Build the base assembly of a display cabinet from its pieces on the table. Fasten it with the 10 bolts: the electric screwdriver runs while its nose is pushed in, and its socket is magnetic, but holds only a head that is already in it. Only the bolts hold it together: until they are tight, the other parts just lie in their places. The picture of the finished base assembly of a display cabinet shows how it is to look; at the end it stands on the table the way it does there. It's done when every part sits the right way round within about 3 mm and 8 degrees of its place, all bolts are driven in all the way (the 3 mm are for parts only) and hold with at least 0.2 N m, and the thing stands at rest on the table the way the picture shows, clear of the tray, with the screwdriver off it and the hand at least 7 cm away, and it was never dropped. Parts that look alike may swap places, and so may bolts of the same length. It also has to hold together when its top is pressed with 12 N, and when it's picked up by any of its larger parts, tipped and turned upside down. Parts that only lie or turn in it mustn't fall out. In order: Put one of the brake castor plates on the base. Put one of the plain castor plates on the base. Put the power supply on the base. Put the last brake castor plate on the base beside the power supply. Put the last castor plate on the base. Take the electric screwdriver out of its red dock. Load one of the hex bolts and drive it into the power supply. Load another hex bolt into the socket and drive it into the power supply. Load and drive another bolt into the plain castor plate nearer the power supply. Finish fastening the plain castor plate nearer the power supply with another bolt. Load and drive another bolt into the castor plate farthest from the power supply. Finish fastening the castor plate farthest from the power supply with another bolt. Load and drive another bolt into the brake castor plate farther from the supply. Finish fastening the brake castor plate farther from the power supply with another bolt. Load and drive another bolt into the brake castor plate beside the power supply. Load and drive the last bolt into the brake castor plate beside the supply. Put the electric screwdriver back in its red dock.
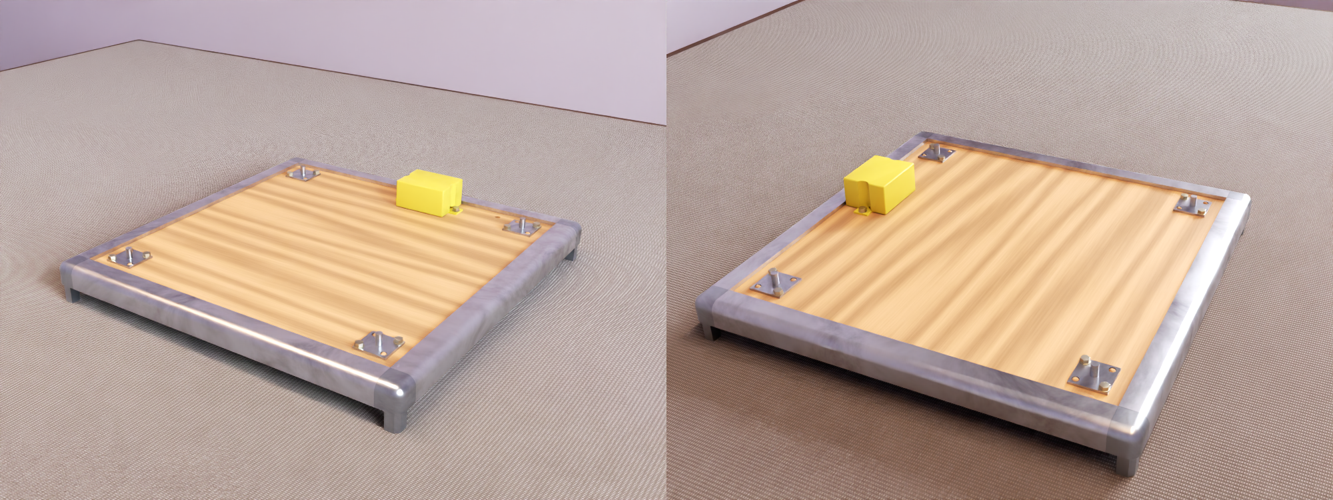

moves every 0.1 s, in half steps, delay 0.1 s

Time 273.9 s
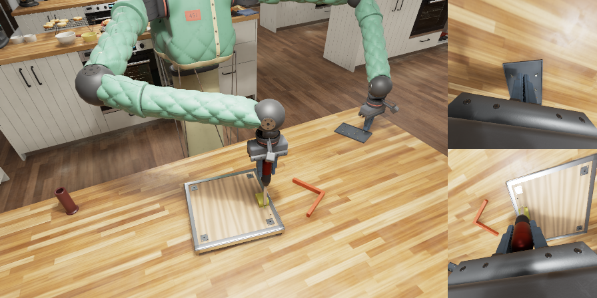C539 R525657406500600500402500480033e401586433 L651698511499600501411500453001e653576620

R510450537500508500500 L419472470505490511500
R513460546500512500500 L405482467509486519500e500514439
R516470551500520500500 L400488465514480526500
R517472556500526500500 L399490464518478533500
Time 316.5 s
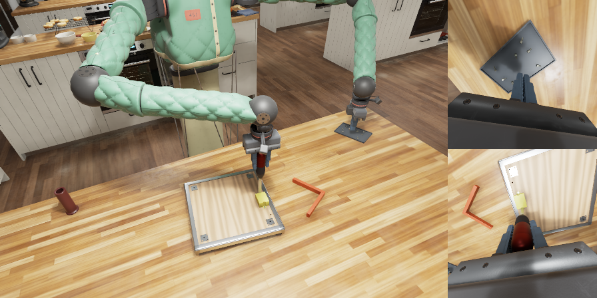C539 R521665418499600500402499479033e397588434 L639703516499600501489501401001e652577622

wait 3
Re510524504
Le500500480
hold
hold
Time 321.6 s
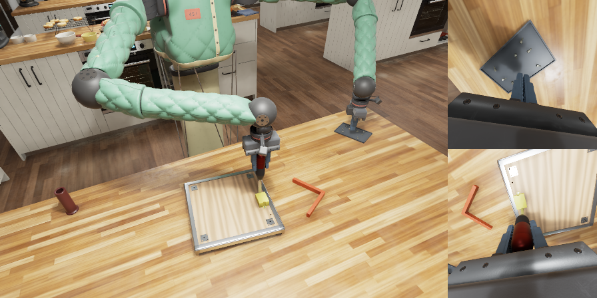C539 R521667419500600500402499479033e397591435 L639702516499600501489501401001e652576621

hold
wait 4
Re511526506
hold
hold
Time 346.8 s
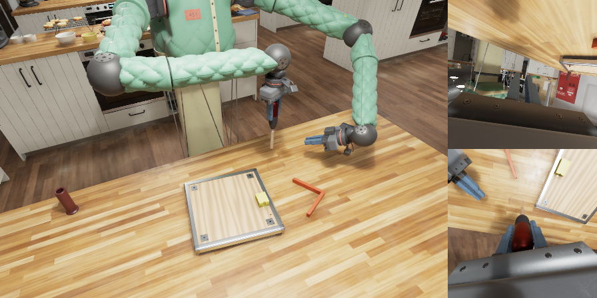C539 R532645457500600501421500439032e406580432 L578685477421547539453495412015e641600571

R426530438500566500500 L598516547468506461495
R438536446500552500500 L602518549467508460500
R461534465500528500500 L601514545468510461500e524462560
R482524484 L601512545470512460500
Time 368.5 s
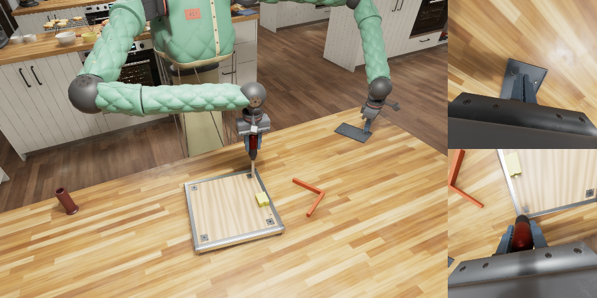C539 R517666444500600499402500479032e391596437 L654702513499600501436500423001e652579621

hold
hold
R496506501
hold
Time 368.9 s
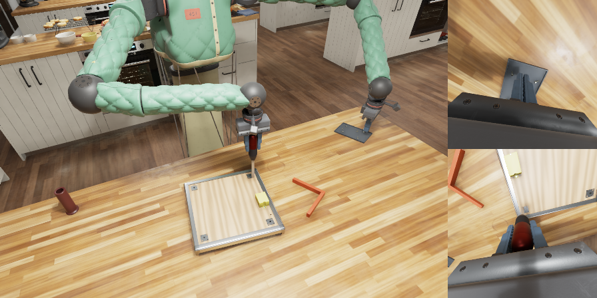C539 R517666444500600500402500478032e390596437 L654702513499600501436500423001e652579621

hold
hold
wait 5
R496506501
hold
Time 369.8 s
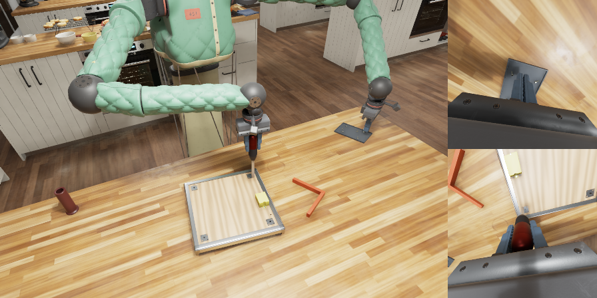C539 R517666444500600500402500479032e390597437 L654702513499600501436500423001e652579620

hold
hold
hold
hold
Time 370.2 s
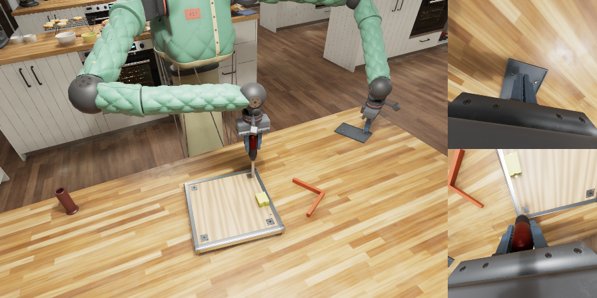C539 R517667444500600500402500479032e390597437 L654702513499600501436500423001e652579620

Re513520505
hold
hold
hold
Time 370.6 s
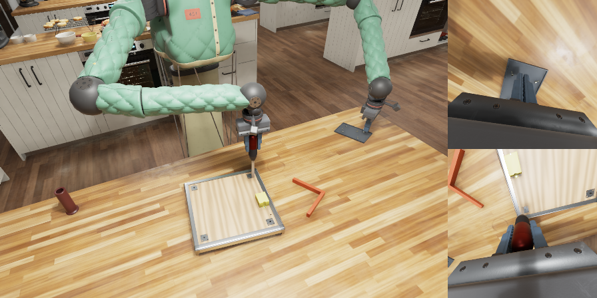C539 R517667444500600500402500479032e390598437 L654702513499600501436500423001e652579621

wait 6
R496504501
R496498501
R497490500
R497486500
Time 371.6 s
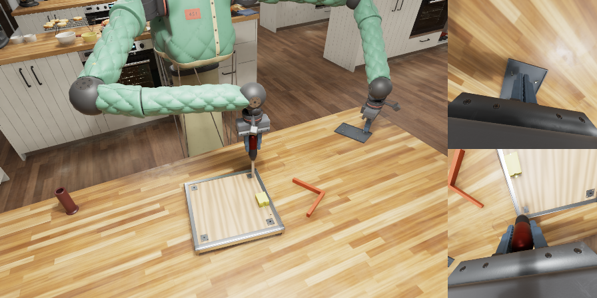C539 R516666444500600500402500479032e390598437 L654703513499600501436500423001e652579621

R499484501
hold
R497488503
hold
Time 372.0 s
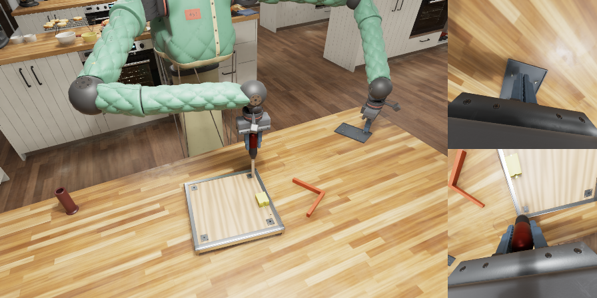C539 R517664444500600500402500479032e390597437 L654702512499600501436500423001e652579621

hold
R497496500
hold
hold
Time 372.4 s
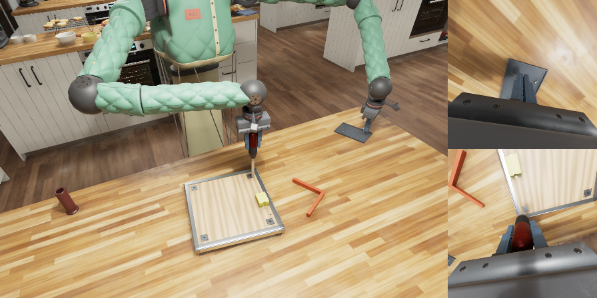C539 R517664444500600500402500479032e390597437 L654702513499600501436500423001e652579621

hold
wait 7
R497484503 L496486501
R497470503 L496474501
R498458504 L476462492500498500500
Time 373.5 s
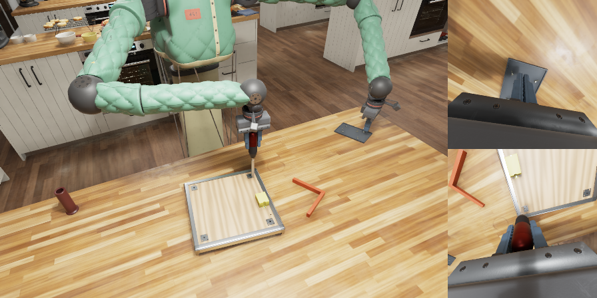C539 R517661444500600500402500479032e390596436 L654700513499600501436500423001e652578622

R501458507 L445460480501498504500
R507460510500504500500 L420468469505496511500
R512462513500510500500 L403478462509492519500e500514439
R518466516500516500500 L398486462512490524500
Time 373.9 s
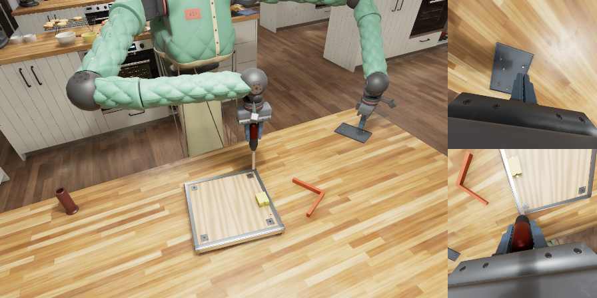C539 R518654446500600500402500482032e392593435 L639694507492600504439499421001e652579617

R522468520500522500500 L395488465515488530500
R524472525500526500500 L395492468518488536500
R524472525500528500500 L399490467518488536500e493530423
R524472525500530500500 L399490467519490537500
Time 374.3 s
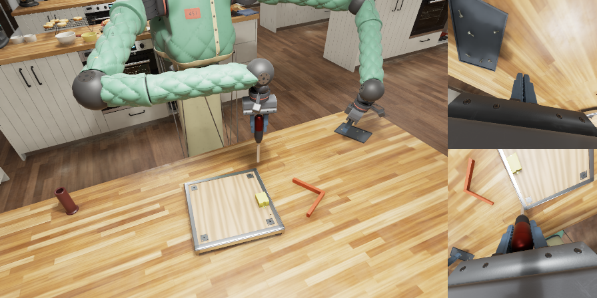C539 R523648450499600500400499500032e398592435 L618693499468594514447495415001e652583605

R523472527500530500500 L396488464519492537500
R525474526500530500500 L398488465520494536500
R525478526500530500500 L398488465520494536500e476542417
R525480526500530500500 L396490467520496536500
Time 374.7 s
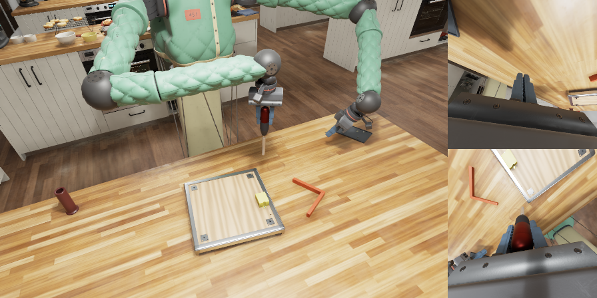C539 R529644455499600500403499523032e405592435 L596691491444579525453494412001e649590590

R525480526500530500500 L402488467522496534500
R528482529500530500500 L402486467522498534500
R528478529499530499500 L398480462523500536500e462554414
R526480527499530499500 L402482464522502534500
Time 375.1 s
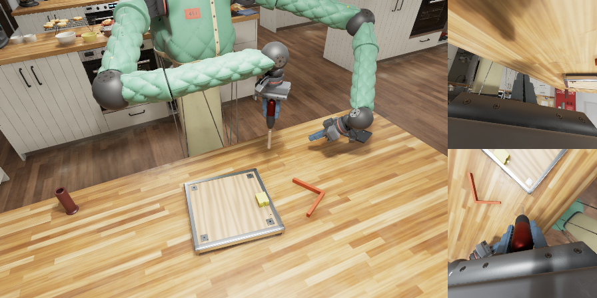C539 R535641461499600500410499544032e412593435 L576689484426557535455497411001e643600576

R528480529500530500500 L399478461523502536500
R529480528501528499500 L406480465520502533500e448556422
R528482529500526500500 L410482467516502529500
R526486530500520500500 L426486474514502520500
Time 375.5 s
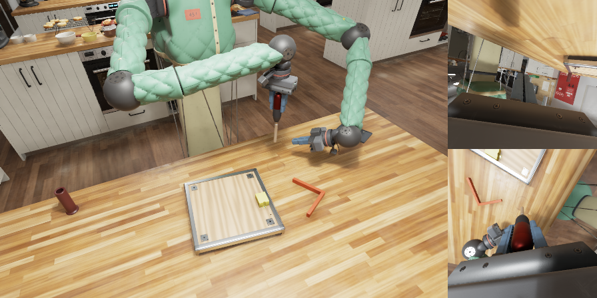C539 R542638466499600500421499562032e420594436 L556685476416532544454499411001e634610562

R526488530500514500500 L444492482508502511500
R521502522 L469496491504502507500
R511516514 L489498497500500503500
R504518507 L497498500
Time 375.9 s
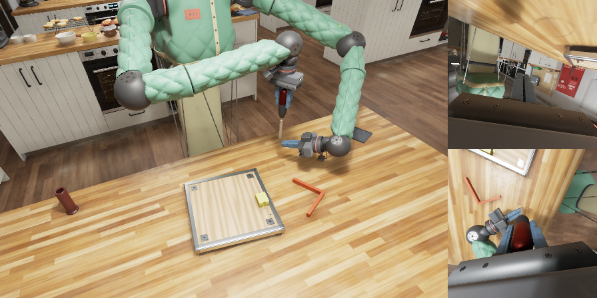C539 R547639471499600501425499566032e426596437 L549684473415525546453500412001e630614558

R500506503
L496496501
hold
hold
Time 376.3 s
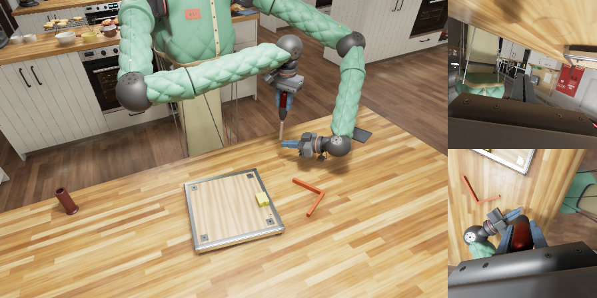C539 R547640471499600501425499566032e426596437 L548684473415525546453500412001e630614558

R497494500500502500500
hold
R497496503
R497496503
hold
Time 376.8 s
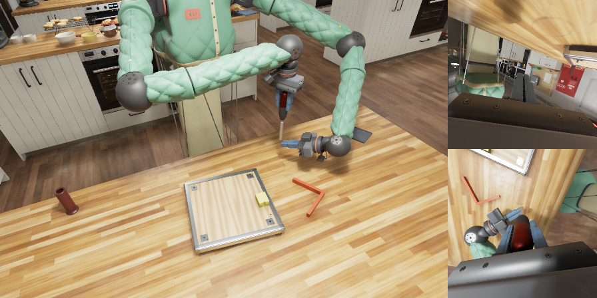C539 R547640471499600501426499567032e426596437 L549684473415525546453500412001e630614558

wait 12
R497496503
R504500507499500499500
R511506514499498499500
R511508514
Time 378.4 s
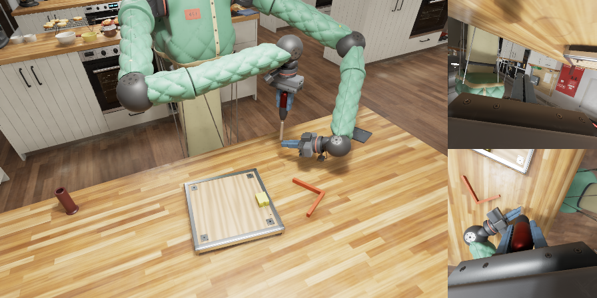C539 R548641472500600500425500567032e428597438 L549684473415525546453500412001e630614558

R505508509
R498504504501500499500 L499496501
hold
R496496501
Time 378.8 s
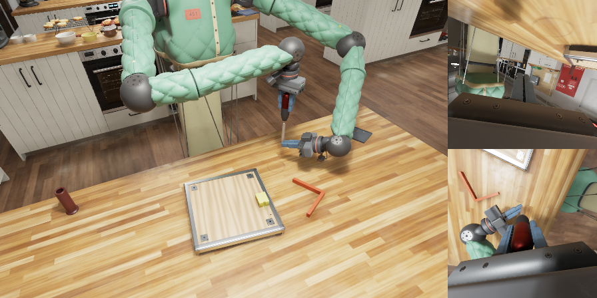C539 R549643473500600501425500566032e428598438 L549684473415525546453500412001e630614558

hold
hold
hold
hold
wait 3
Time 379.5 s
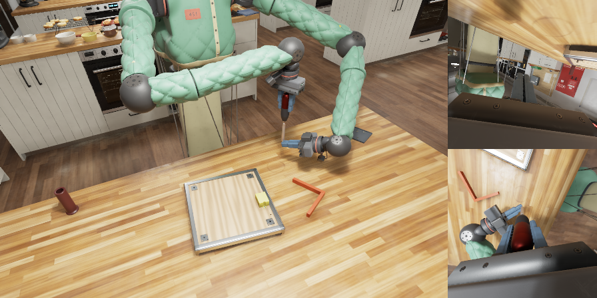C539 R549643473500600501425499566032e428598438 L549684473415525546453500412001e630614558

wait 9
R499496501499498499500
R499500501499484499500
R496502501500470500500
R497502500500462500500
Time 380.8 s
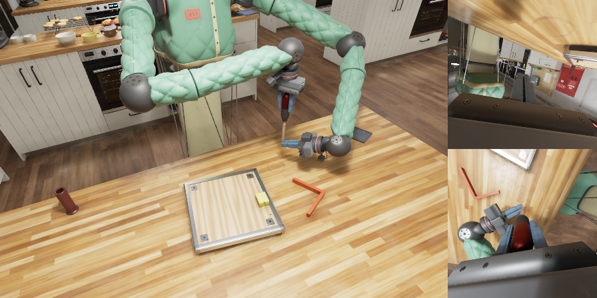C539 R549644473500600500418500558032e428597438 L549684473415525545453500412001e630614558

R499498499500460500500
R497498500500462500500
R497496503500462500500
R497496503500462500500
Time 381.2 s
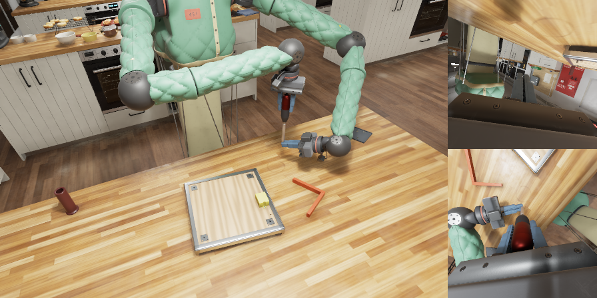C539 R549644473500600501407500536032e428595437 L549684473415525545453500412001e630614558

R497498503500462500500
R497498503499462499500
R496498501499462499500
R494496500500462500500
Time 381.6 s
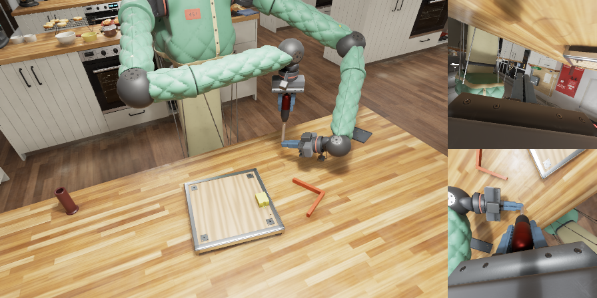C539 R549644473500600500400500505032e428592436 L549684473415526545453500412001e630614558

R496496498500462500500
R499498501500462500500
R500498503500462500500
R500498503499462499500
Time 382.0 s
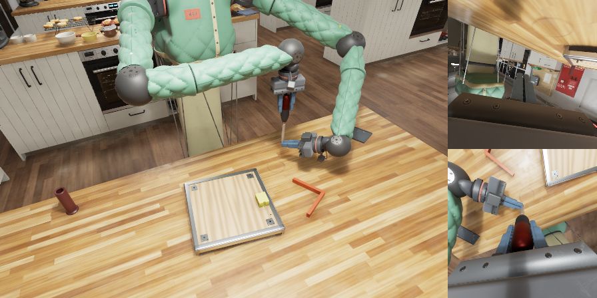C539 R549644473499600501403500476032e429590436 L549684473415525545453500412001e630614558

R499496501499462499500
R499496501499462499500
R497496500499462499500
R499494501499462499500
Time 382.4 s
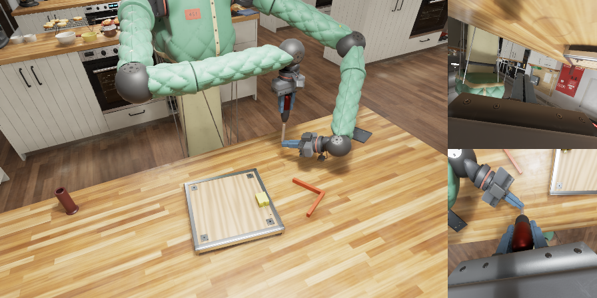C539 R549644473499600501414500450032e429588435 L549684473415525545453500412001e630614558

R499496501500462500500
R499496501500462500500
R497496500500462497500
R497498500500462497500
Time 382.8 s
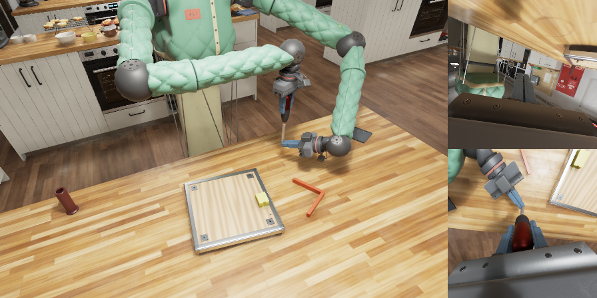C539 R549644473499600501431500428032e429586435 L549684473415525545453500412001e630614558

R497498503499462499500
R497498503499462499500
R499498501499464499500
R499498501500476500500
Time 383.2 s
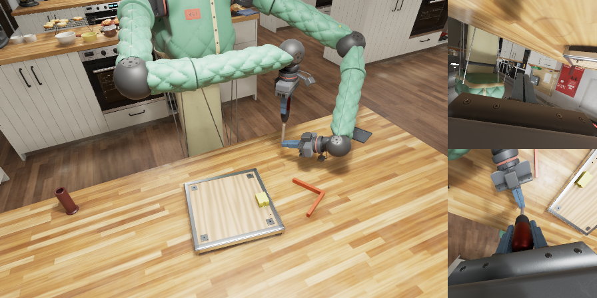C539 R549645473499600500453500412032e429584435 L549684473415525545453500412001e630614558

R499498501
hold
hold
Re506484497
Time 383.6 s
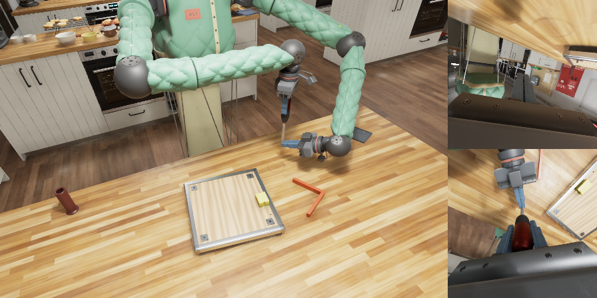C539 R550645473499600500457500410032e430583435 L549684473415525545453500412001e630614558

Le492502483
hold
hold
hold
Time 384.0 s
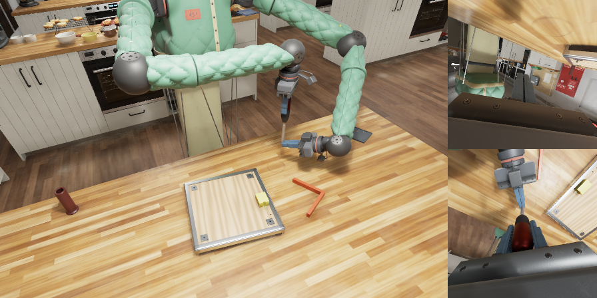C539 R550645473499600500457500410032e430580434 L549684473415525545453500412001e630613557

hold
hold
hold
hold
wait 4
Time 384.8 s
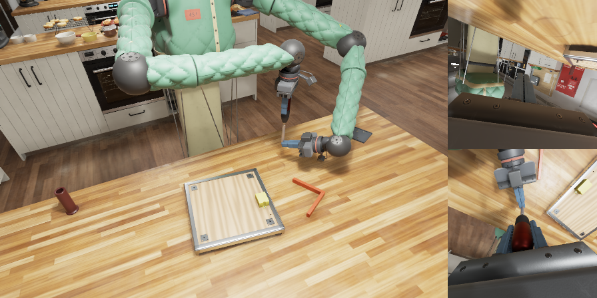C539 R550645473499600500457500410032e430580434 L549684473415525546453500412001e630613557

hold
hold
hold
hold
hold
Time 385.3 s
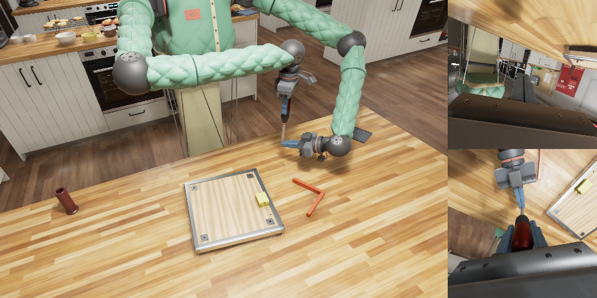C539 R550645473499600500457500410032e430580434 L549684473415525546453500412001e630613557

hold
hold
hold
hold
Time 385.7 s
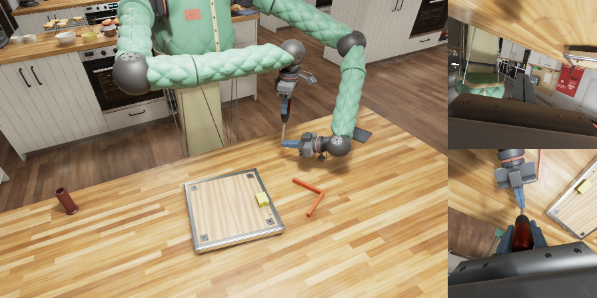C539 R550645473499600500457500410032e430580434 L549684473415525546453500412001e630613557

hold
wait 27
L497496500500500500514
L496496501500500500510
hold
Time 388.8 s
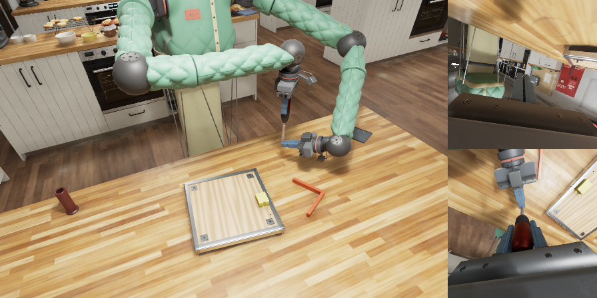C539 R550645473499600500457500410032e430580434 L549684473415525546453500412005e630613557

hold
L499498501
hold
hold
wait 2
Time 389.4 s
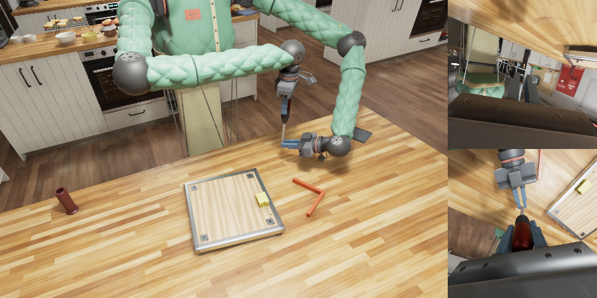C539 R550645473499600500457500410032e430581434 L549684473415525546453500412011e630613557

hold
hold
hold
hold
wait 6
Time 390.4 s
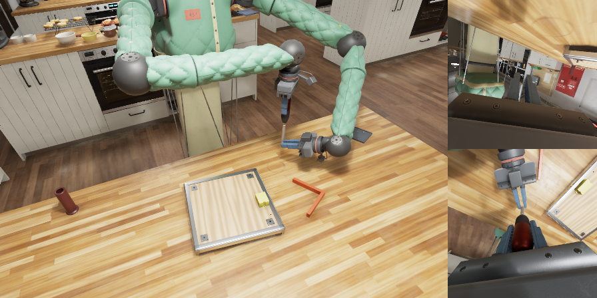C539 R550645473499600500457500410032e430580434 L549684473415525546453500412011e630613557

hold
hold
hold
hold
R496488501 L510492496
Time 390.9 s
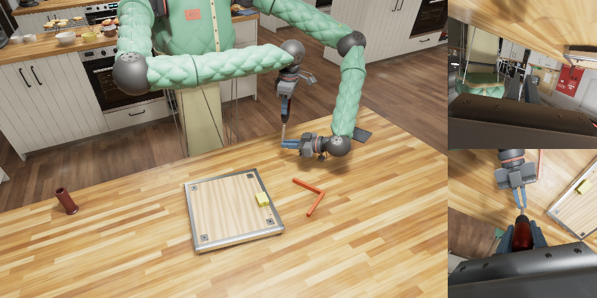C539 R550645473499600500457500410032e430580434 L549684473415525546453500412011e630613557

R496478501 L527488488
R476476487500510500500 L546486487499500499500
R448484466500524500500 L558488494496502498500
R423496452500542497500 L565492507487502498500
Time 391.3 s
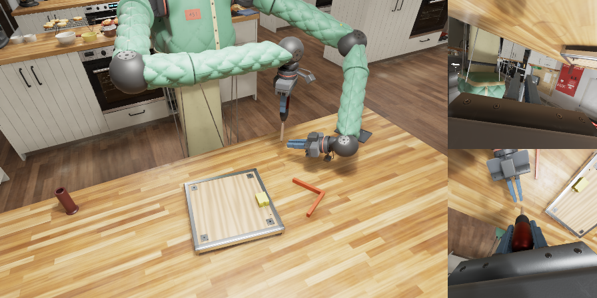C539 R545642469499600500449500414032e424579433 L558683471415526546453499412011e631612558

R411506447500558497500 L563496523476504498500e515486522
R405514444500568500500 L564502533463508496500
R411518447500570500500 L560506534452514496503
R415522446500568500500 L560512537445520495500
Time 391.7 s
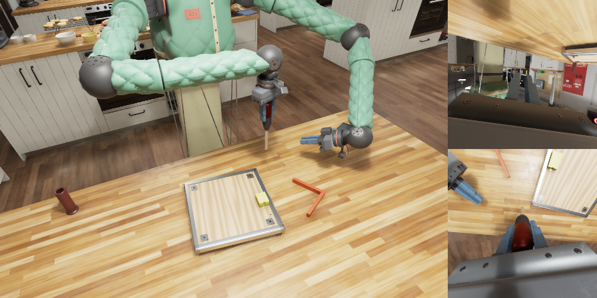C539 R526645457500600500416500446032e402582432 L572683476418539542447478418011e637607568

R415526443500566500500 L561512538441524493500
R429530452500550500500 L563512540439528492495e524478546
R453534471500526500500 L563512540439532489500
R478526488499508501500 L563510540442536489500
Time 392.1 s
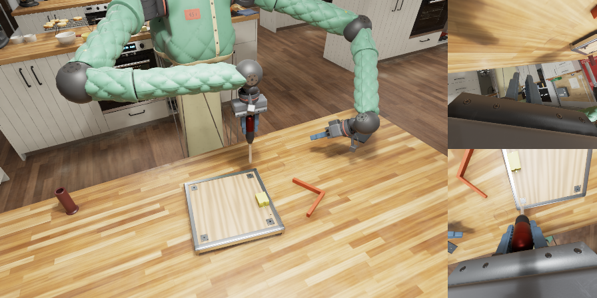C539 R512652448501600500402501478032e386586434 L585687484429561535431451446009e644602581

R492510497499502501500 L563508540447538487500
L563510540448542486500
L564510541448546486500e513476546
L561508541452550485500
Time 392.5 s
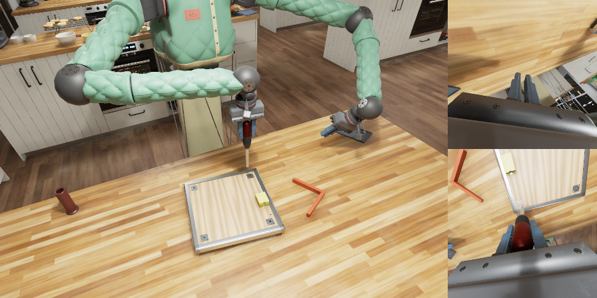C539 R511654447500600500402500479032e386587435 L599690493445579527417445491009e648596594

L564508541454552483500
L561510541458554482500
L566506540461558482500
L566504540464560479500
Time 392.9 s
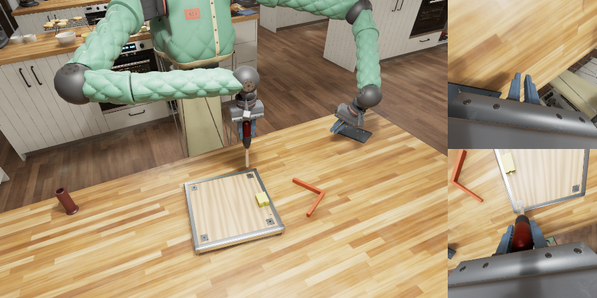C539 R511654447500600500402500479032e386586435 L613692501465592518418460540009e650591607

L564504538467560479500
L563504540471564478500e506476538
L563502540475564477500
L566502540478562477500
